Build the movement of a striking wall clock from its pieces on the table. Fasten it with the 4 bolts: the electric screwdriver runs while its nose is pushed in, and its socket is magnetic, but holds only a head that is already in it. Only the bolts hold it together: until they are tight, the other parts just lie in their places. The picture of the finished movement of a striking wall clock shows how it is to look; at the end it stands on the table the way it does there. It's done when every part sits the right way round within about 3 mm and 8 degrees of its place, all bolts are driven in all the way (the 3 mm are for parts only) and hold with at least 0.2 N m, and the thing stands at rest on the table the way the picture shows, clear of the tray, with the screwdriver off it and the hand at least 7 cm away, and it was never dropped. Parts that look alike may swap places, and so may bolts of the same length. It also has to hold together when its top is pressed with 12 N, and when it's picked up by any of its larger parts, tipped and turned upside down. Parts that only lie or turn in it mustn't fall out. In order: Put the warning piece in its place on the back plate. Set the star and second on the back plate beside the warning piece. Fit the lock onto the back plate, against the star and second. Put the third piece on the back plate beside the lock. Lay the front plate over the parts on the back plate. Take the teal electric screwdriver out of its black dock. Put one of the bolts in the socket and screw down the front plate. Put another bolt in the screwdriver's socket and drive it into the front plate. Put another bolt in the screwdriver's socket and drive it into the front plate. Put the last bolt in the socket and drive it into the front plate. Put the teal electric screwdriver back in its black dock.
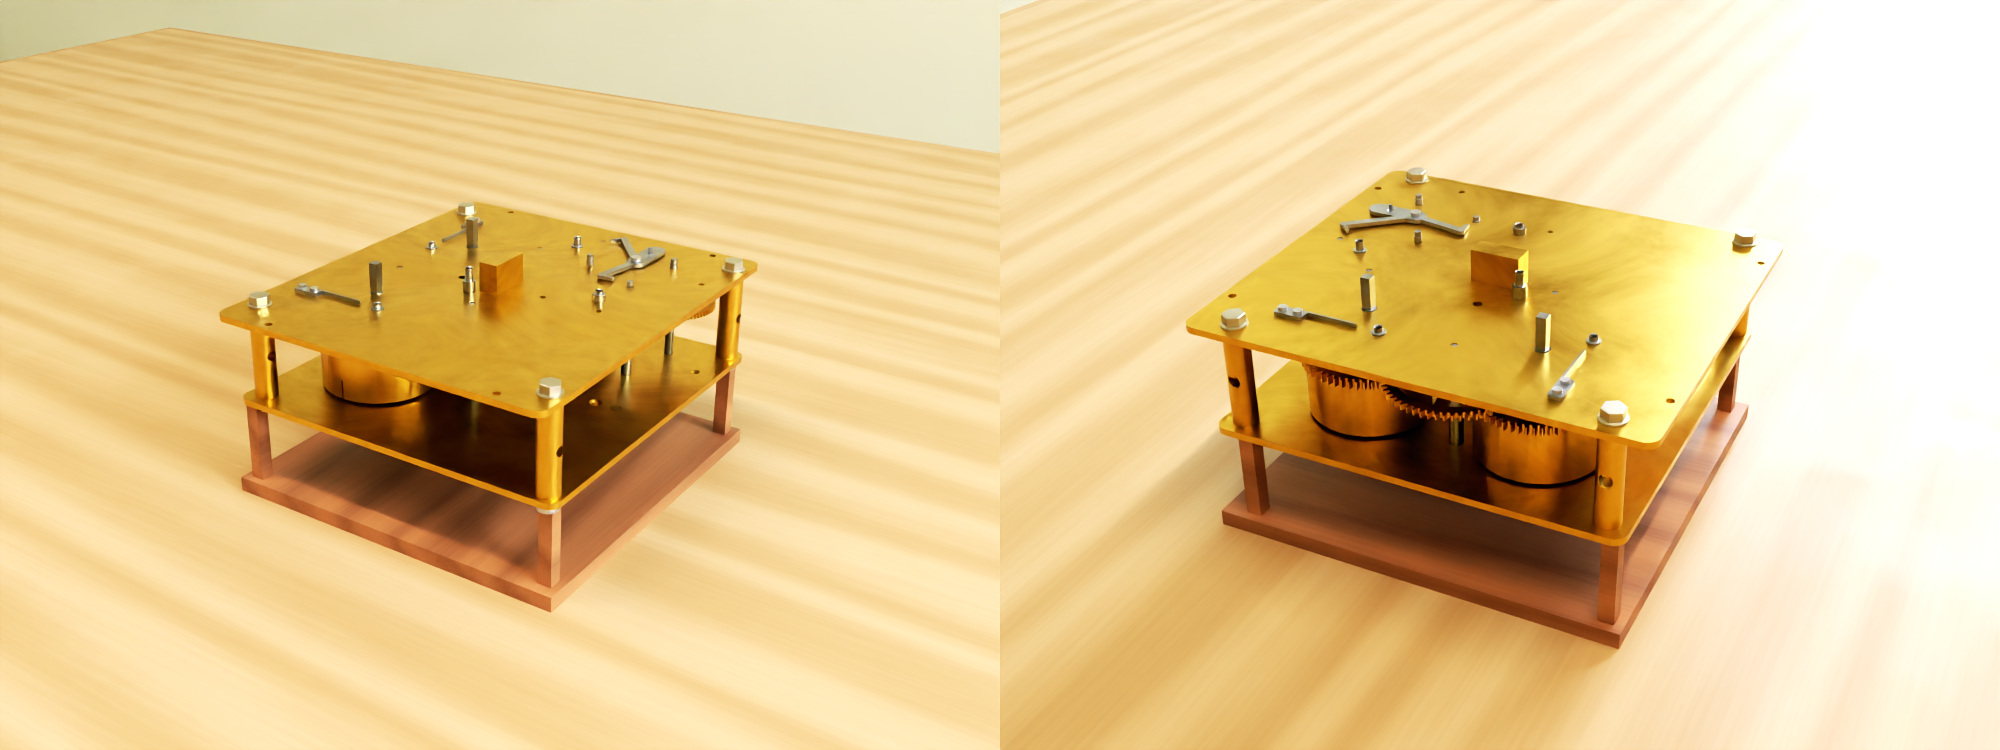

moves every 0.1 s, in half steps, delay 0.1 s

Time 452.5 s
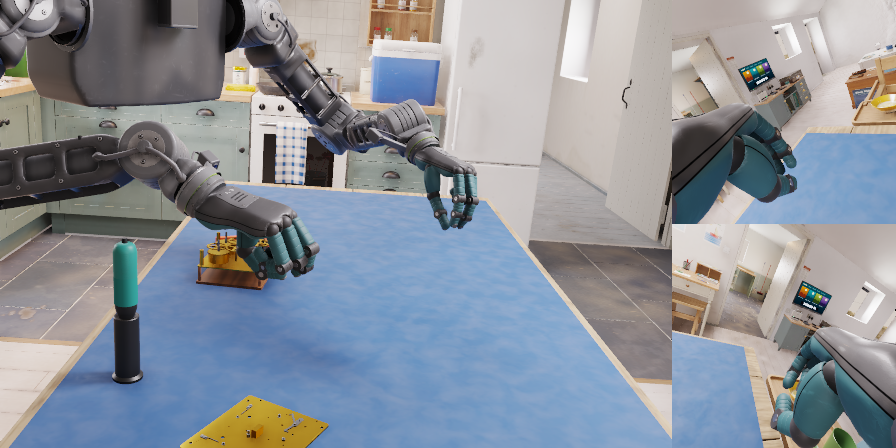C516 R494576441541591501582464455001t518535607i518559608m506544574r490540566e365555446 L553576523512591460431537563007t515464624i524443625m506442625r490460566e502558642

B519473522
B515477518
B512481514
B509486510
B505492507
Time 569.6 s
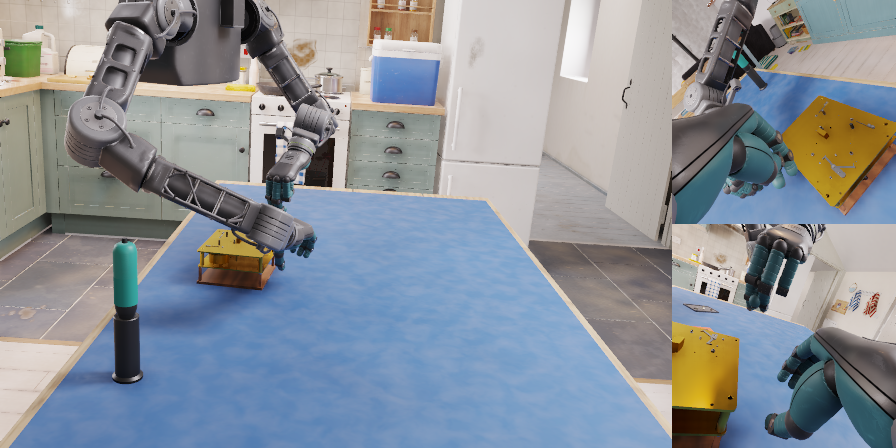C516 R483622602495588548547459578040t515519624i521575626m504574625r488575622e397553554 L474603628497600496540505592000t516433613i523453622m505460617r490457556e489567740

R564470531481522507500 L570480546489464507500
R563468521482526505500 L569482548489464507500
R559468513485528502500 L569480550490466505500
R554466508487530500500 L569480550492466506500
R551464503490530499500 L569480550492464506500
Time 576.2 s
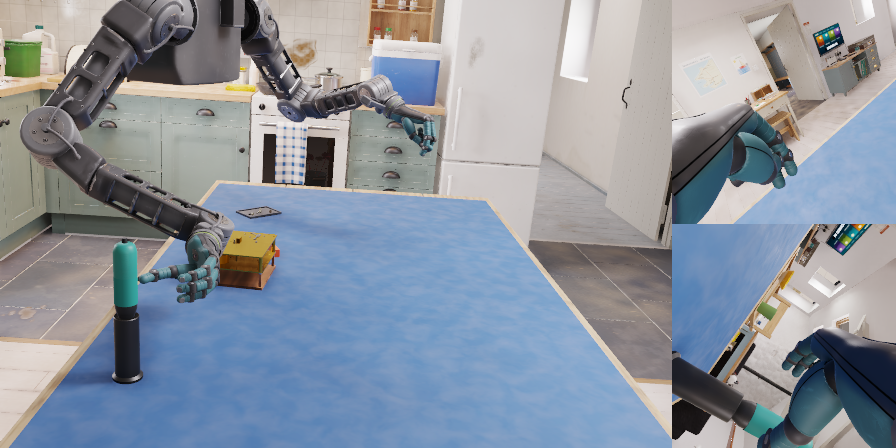C516 R436606509438503422578499438079t515500624i521594625m504594625r488595622e368561575 L560576686524591467415537538000t516433613i523453622m505460617r490457556e473560782

R492500500
hold
hold
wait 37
R497500495
R493500489
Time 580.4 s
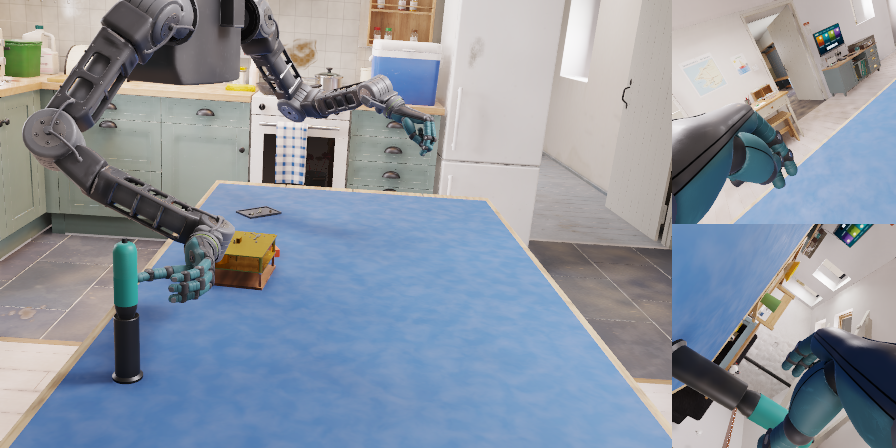C516 R435606509435500424576500435079t515500624i521594625m504594625r488595622e369562575 L560576686524591466415537538000t516433613i523453622m505460617r490457556e473560782

R487500481
R480498475502500499500
R476498470
R472498467502500499500e484480483
R470502466
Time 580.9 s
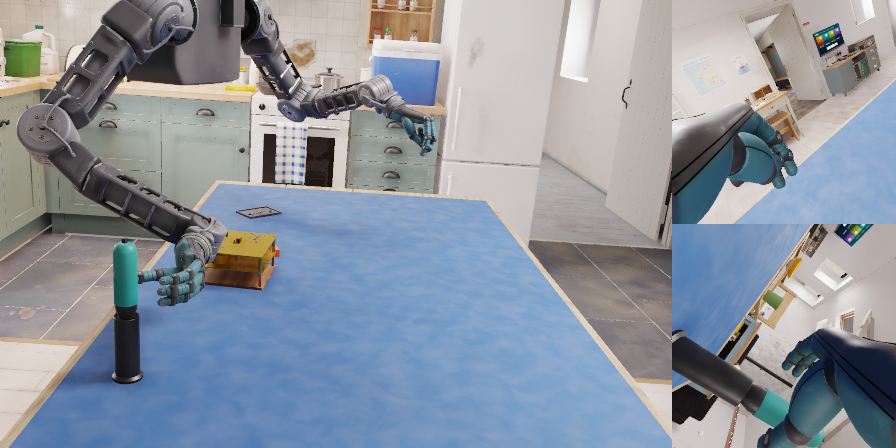C516 R431606503435501424576500435079t515500624i521594625m504594625r488595622e366560574 L560576686524591466415537538000t516433613i523453622m505460617r490457556e473560782

R472500467
R474502469
R476500470
R474500469
R473500471
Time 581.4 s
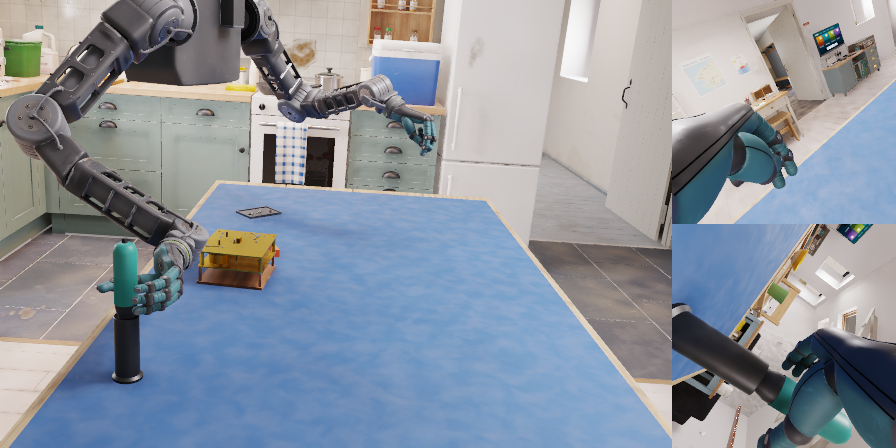C516 R424606495435502424576500435079t515500624i521594625m504594625r488595622e363556571 L560576686524591466415537538000t516433613i523453622m505460617r490457556e473560782

R477500472
R478500475
R481500480
R486500485
R492500491
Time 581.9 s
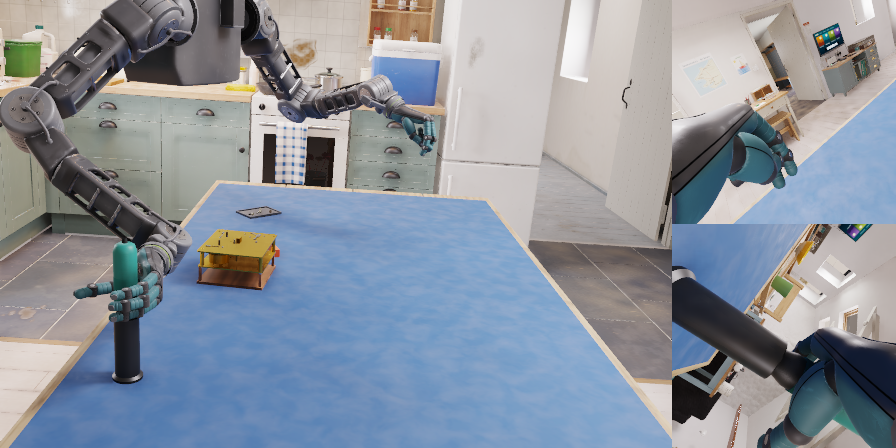C516 R417606488435502424576500435079t515500624i521594625m504594625r488595622e361553569 L560576686524591466415537538000t516433613i523453622m505460617r490457556e473560782

R493502494
hold
hold
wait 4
Rt500499500i499501500m500496500r500499500
Rt500495500i497505500m500478493r500486499
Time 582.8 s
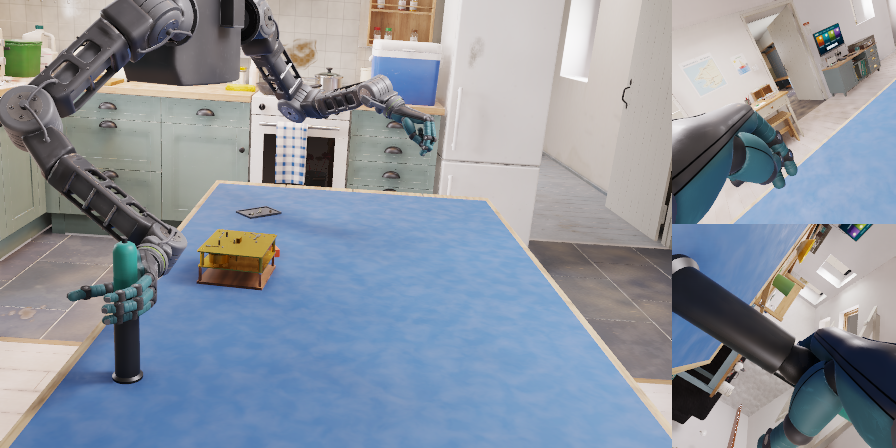C516 R416607486435502424576500435079t515500624i521594625m504594625r488595622e361552569 L560576686524591466415537538000t516433613i523453622m505460617r490457556e473560782

Rt500491499i495509499m501456473r501458483
Rt500490499i495509499m502457456r502448459
Ri498506499m500474462r502464451
Ri498503499m500491476r502486463
Ri499501500m501498493r501498482
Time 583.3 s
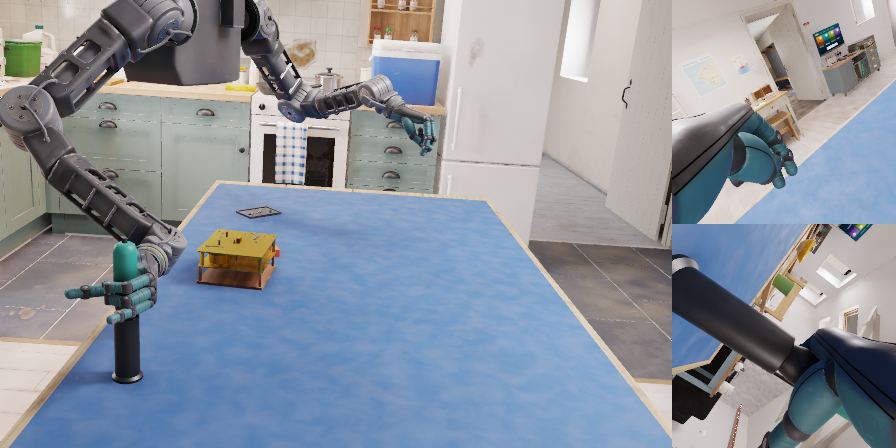C516 R416606486435502424576500435071t515488623i516605624m505545583r489541579e361552569 L560576686524591466415537538000t516433613i523453622m505460617r490457556e473560782

Rm501499496r500500488
Ri499500500m501499495r500503489
Rt500509501i499495501m501500493r500502488
R505502506500500500500m500500494r500502489
Ri500495501r500502490
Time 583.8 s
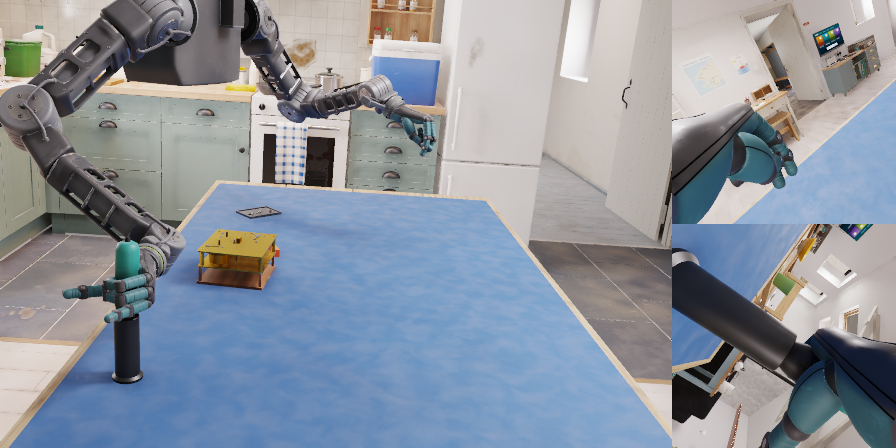C516 R415606486435502424576500435068t515490624i515604624m506543580r490538576e361552569 L560576685524591466415537538000t516433613i523453622m505460617r490457556e473560782

Rt500505500i500494500
Rt500506500i500494500
Rt500506500i500495500
Rt500506500i500495500
Rt500506500i500495500
Rt500506500i500495500
Rt500505500i500495500
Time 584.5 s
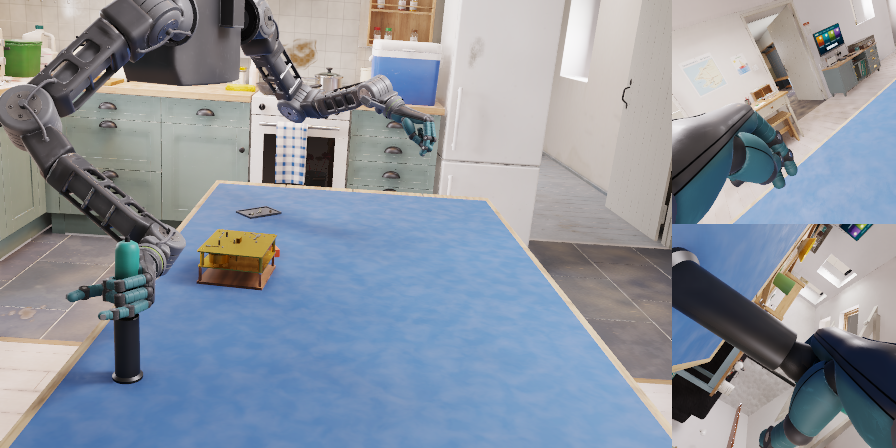C516 R415606486435502424576500435046t515505624i515590625m506543579r490538576e361552569 L560576686524591466415537538000t516433613i523453622m505460617r490457556e473560782

Rt500505500i500495500
Rt500504500i500495500
Rt500504500i500495500
Rt500503500i500495500
Rt500503500i500495500
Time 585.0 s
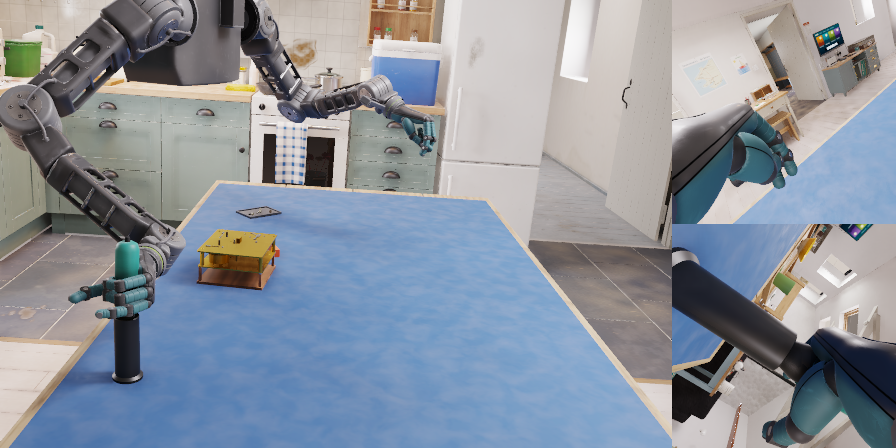C516 R415606486435502424576500435036t515512624i515583625m506543579r490538576e361552569 L560576686524591466415537538000t516433613i523453622m505460617r490457556e473560782

Rt500503500i500495500
Rt500503500i500495500
Rt501498500i500495500
Ri500495500
Rt500497500i499495500
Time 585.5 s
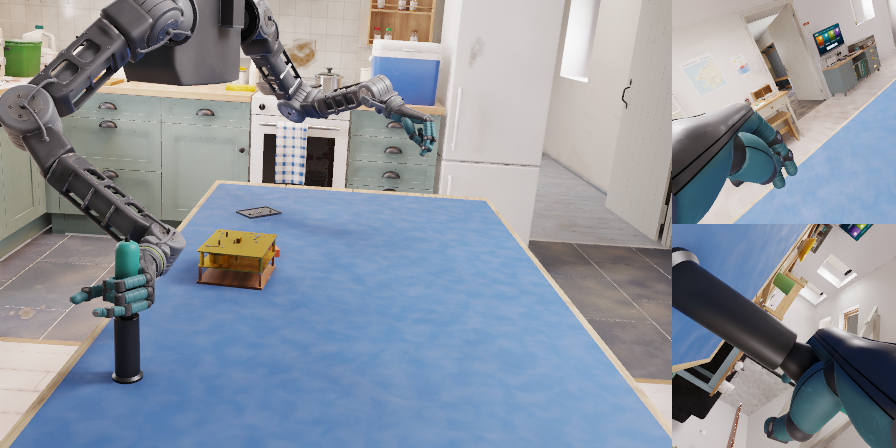C516 R415606486435502424576500435028t515516624i515576625m506543579r490538576e361552569 L560576686524591466415537538000t516433613i523453622m505460617r490457556e473560782

Ri500495500
Ri500495500
Ri500495500
Ri500495500
Ri500495500
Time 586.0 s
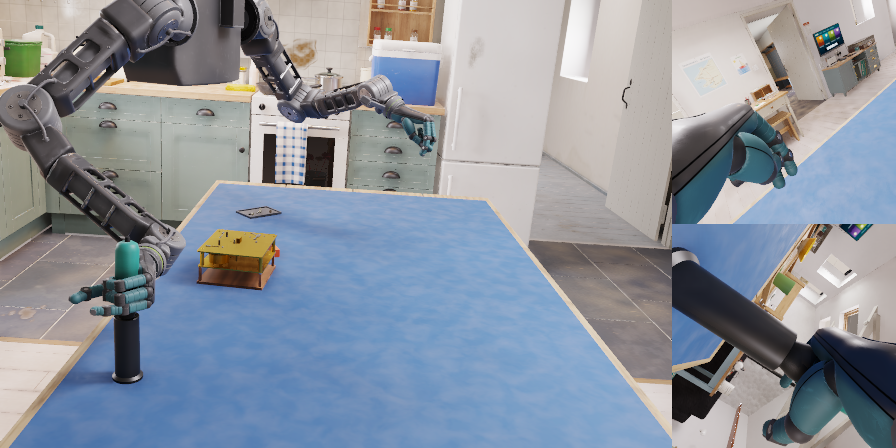C516 R415606486435502424576500435028t515513624i515568626m506543579r490538576e361552569 L560576686524591466415537538000t516433613i523453622m505460617r490457556e473560782

Ri500495500
Ri500495500
Ri500494500
Ri500494500
Ri501494500
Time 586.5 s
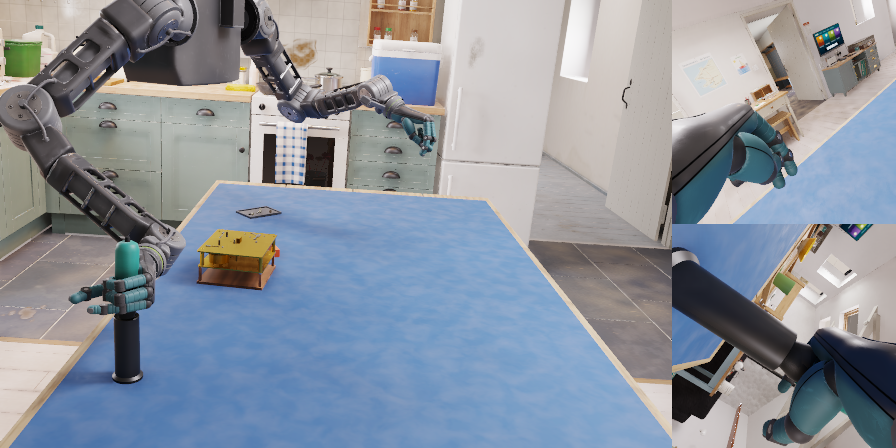C516 R415606486435502424576500435024t515513624i516561626m506543579r490538576e361552569 L560576686524591466415537538000t516433613i523453622m505460617r490457556e473560782

Ri501494500
Ri501494500
Rt500506500i500496499
Rt501518498i502486494
Rt502532493i505474486
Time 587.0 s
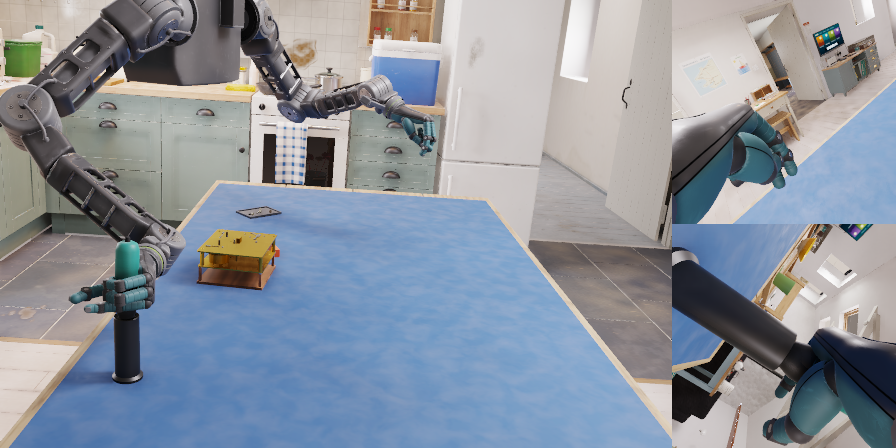C516 R415606486435502424576500435017t515516624i516552626m506543579r490538576e361552569 L560576686524591466415537538000t516433613i523453622m505460617r490457556e473560782

Rt504539486i508468478
Rt503528488i505477483
Rt504528488i505475484
hold
Rt507529487i506473482
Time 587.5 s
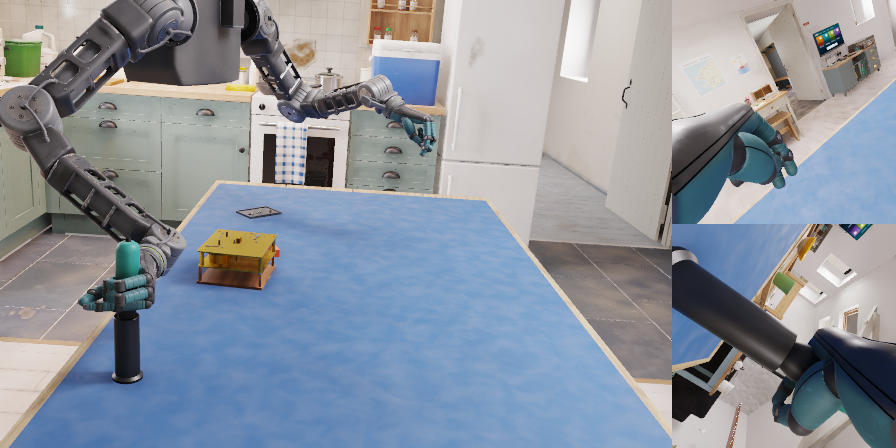C516 R415606486434501424576500434000t513533621i519540620m506543579r490538576e361552569 L560576685524591466415537538000t516433613i523453622m505460617r490457556e473560782

Rt508530486i507472479m500500495
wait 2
Rm501500495
Rt509531486
R503500509t510531486
R503496509i506474480
R503488509
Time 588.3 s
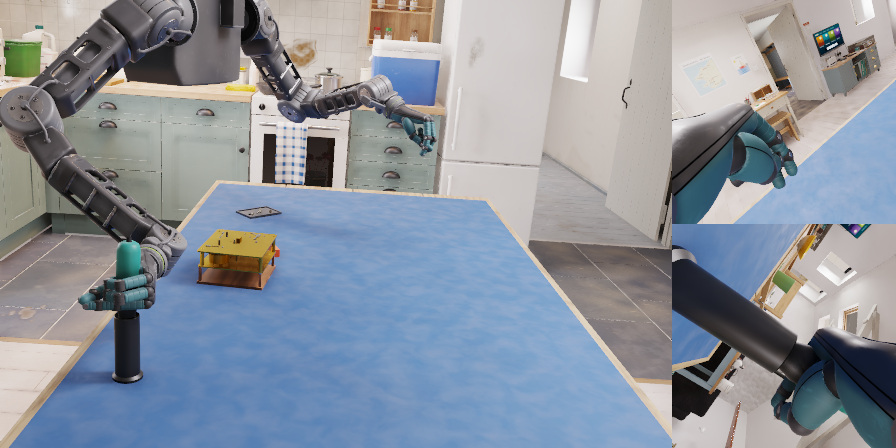C516 R416606485434501425575500434000t512533622i519539621m506541578r490537575e361552569 L560576685524591466415537538000t516433613i523453622m505460617r490457556e473560782

R504478507
R503466505e484474491
R500456506t511531486m500501494
R501444498
R500442500
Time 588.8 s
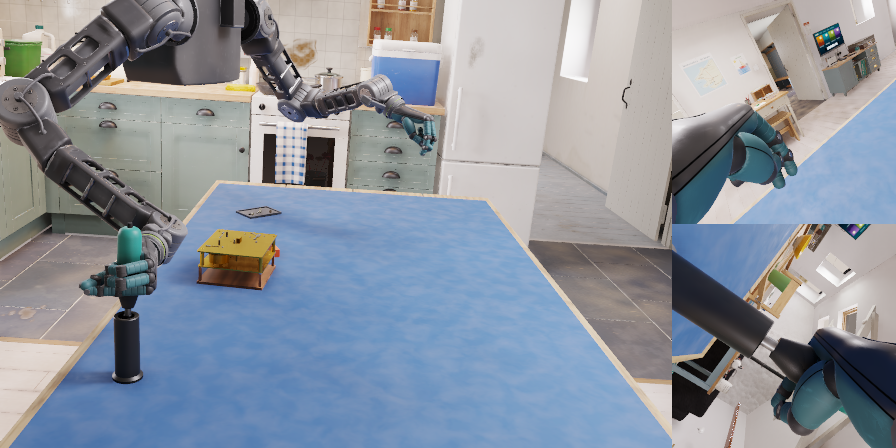C516 R416599487435501424576500435000t512533622i519538621m506541578r490537575e358548568 L560576686524591466415537538000t516433613i523453622m505460617r490457556e473560782

R502438499t511531485
R501436498e479468492
R500436500
R498438499t512531485
R500446500
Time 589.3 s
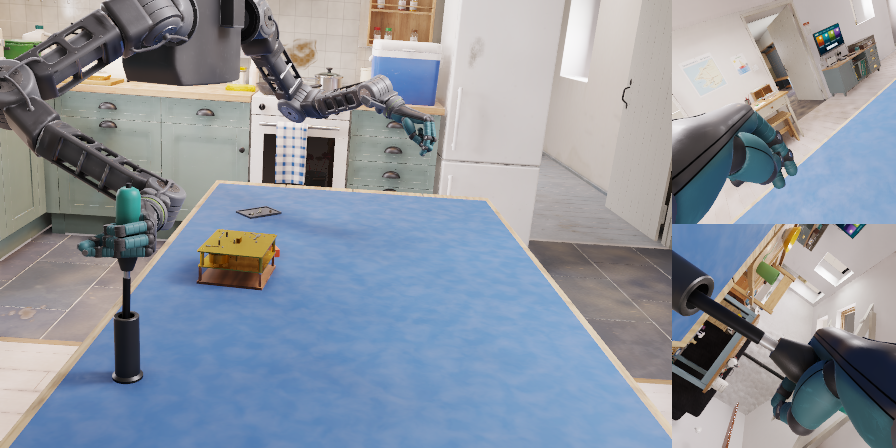C516 R416582487435502424576500435000t512533622i519538621m506541578r490537575e351539567 L560576686524591466415537538000t516433613i523453622m505460617r490457556e473560782

R502454501e488496511
R502466501t512535483e491508516
R500478500e495512517
R501488498t513535483
R501494498
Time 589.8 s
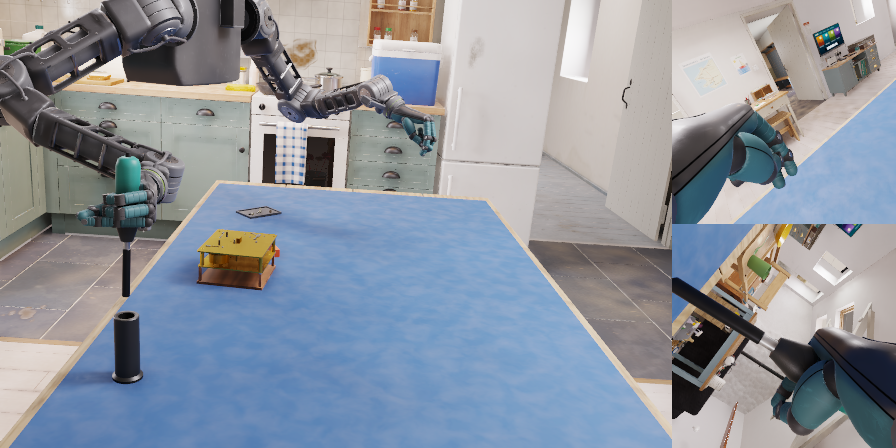C516 R416573487435502424576500435000t512533622i519538621m506541578r490537575e349540569 L560576686524591467415537538000t516433613i523453622m505460617r490457556e473560782

Rt513535483
hold
R500500500502500499500i506474481
hold
R500498500
Rt514534483i507473479
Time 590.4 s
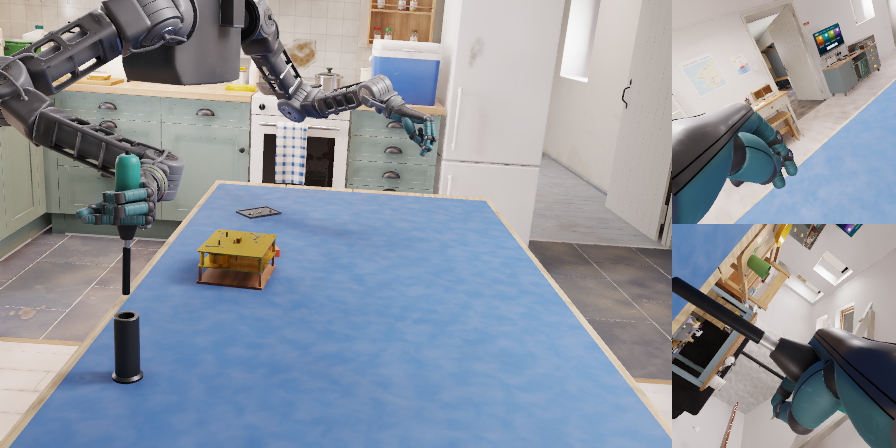C516 R416573487435502424576501435000t513534622i519539621m506542578r490537575e349540570 L560576686524591467415537538000t516433613i523453622m505460617r490457556e473560782

hold
hold
Rt514535483i506475481
hold
Rt515536482
hold
hold
hold
hold
hold
Ri506475482
Rt516536482
Ri506475481
Ri507473480
Rt515535482
Ri506474481
hold
hold
Rt516536482
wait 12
Lt503493495i497509496m500501499
Lt501507503i499501499m501493503r500501503
Lt500527510i502489503m501483507r500501505
Lt500535511i502485503m501477508r500504508
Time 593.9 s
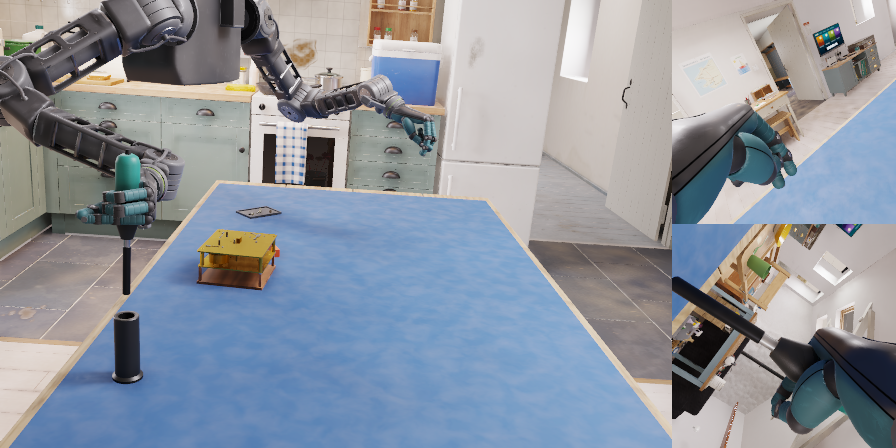C516 R416573487435502424576501435000t514533623i519539621m506542578r491537575e349540570 L560576686524591467415537538000t515433612i522452622m505460616r490458557e473560782

Li501484503r500502507
Lt499536512r500501505
Lt499535513r500499503
Lt499535514m501477511
hold
hold
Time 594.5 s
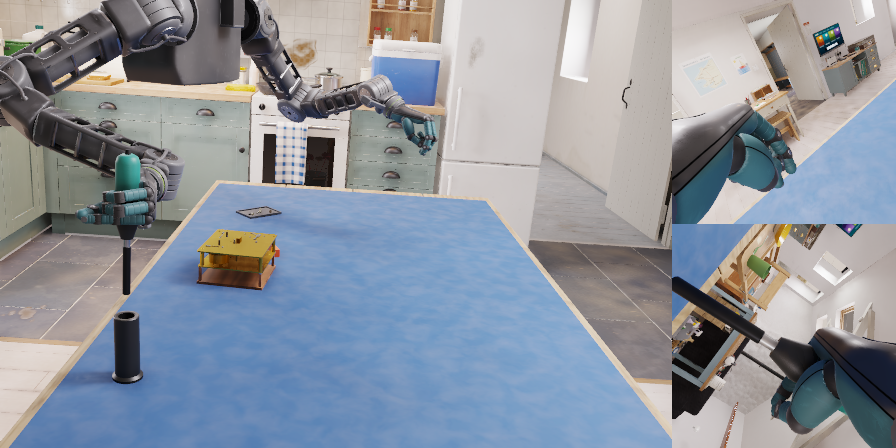C516 R416573487435502424576501435000t514533623i519539621m506542578r491537575e349540570 L560576686524591467415537538000t516436611i523451621m505460614r490460566e473560782

hold
hold
hold
hold
hold
hold
hold
hold
hold
Rt516537481
hold
hold
hold
hold
Ri506475481
hold
hold
hold
Ri506475482
hold
hold
Rt516536481i507473480
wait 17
Ri506474481
hold
hold
hold
hold
hold
hold
Lt499535514i503484505m501484509
Lt499540514i503478506m501476511r500501502
Lt498548516i502464508m501469513r499501518
Lt496562515i500452505m500448513r498485543
Lt497567514m499440511r498453553
Lt499551500i496470496m499459503r498440536
Lt502525496i497486497m499478498r499452513
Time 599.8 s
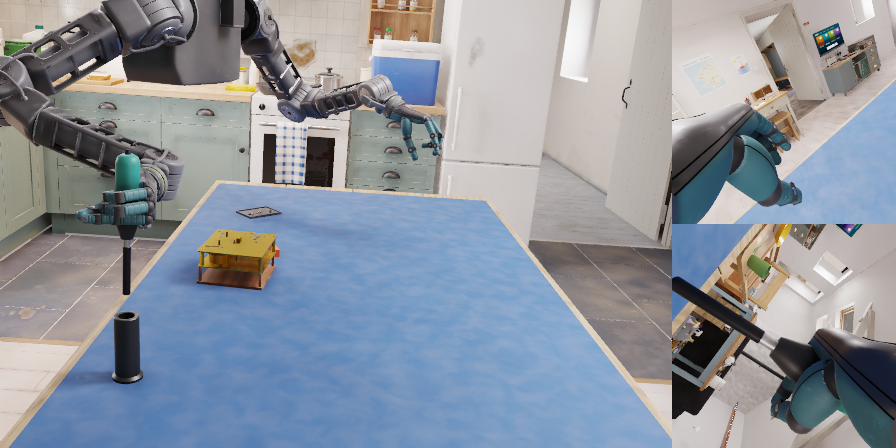C516 R416573487435502424576501435000t515533623i519540621m506542578r491537575e349540570 L560576686524591467415537538061t513488627i524408627m505416627r488447610e473560782

hold
Lr500487498
hold
Lm500501500r500495499
Li498499499m500519498r500509501
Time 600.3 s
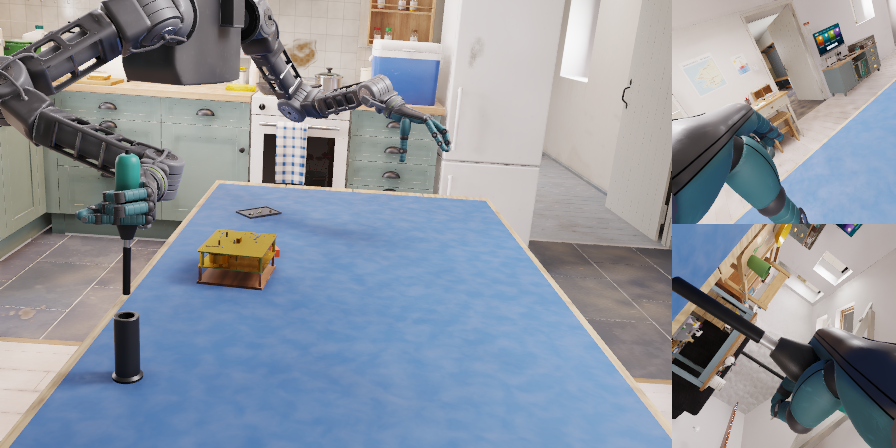C516 R416573487435502424576501435000t515533623i519540621m506542578r491537575e349540570 L560576686524591467415537538096t515512623i521395625m504394625r487394622e473560782

Li496499499m500548484r500542494
Li495499499m502557459r502564467
Lm502540453r503552447
Lm502516467r502524456
Lr501504478
